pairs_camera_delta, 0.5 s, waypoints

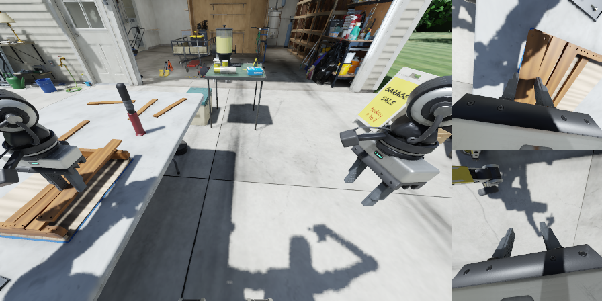R 310 89 356, 0 77 64, -2 -64 77, 52. L -396 91 394, -11 76 64, -99 -8 -8, 32. Base. Head 0 40. Camera 425, 0 -77 -64

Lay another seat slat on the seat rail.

R: position x=+0 y=+0 z=+0 | L: position x=-10 y=+27 z=+13 rotation rx=-0.2 ry=+3.1 rz=+3.3 grip=-32 | base forward=+0 left=+0 turn_left=+0.0
